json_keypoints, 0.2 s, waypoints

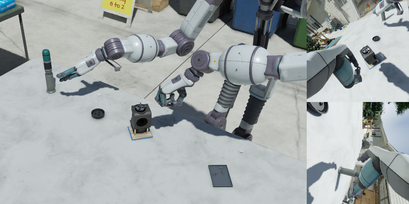R 765 -485 138, 25 -81 -53, 96 29 1, 119, tips 21 -14 152, 34 125 155, 9 130 155. L 604 50 179, 0 0 -100, -88 47 0, 0, tips 24 -43 134, 27 -72 136, 9 -56 79. Base. Camera 1482 913 1112, -54 -59 -60, -76 64 5
{"right": {"points": [735.5, -387.9, 202.2, 698.4, -504.9, 137.5, 831.6, -465.1, 138.7], "thumb": [21.3, -13.6, 151.8], "index": [33.6, 124.7, 155.2], "middle": [8.9, 130.5, 154.9]}, "left": {"points": [603.9, 49.7, 299.5, 594.8, 54.9, 179.5, 612.8, 45.2, 179.4], "thumb": [24.2, -43.3, 133.8], "index": [27.2, -72.3, 135.5], "middle": [8.8, -56.0, 78.5]}, "base": [0.0, 0.0, 0.000]}

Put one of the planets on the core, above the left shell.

{"right": {"points": [713.9, -389.8, 223.1, 671.0, -483.8, 131.0, 802.5, -441.7, 130.2], "thumb": [21.1, -13.8, 151.7], "index": [33.6, 129.4, 153.6], "middle": [9.0, 130.2, 154.5]}, "left": {"points": [658.4, -7.6, 298.9, 651.2, -0.4, 178.8, 666.4, -15.1, 178.9], "thumb": [25.6, -48.3, 130.6], "index": [28.2, -66.5, 132.6], "middle": [8.8, -56.0, 78.4]}, "base": [-0.4, 0.5, 0.000]}
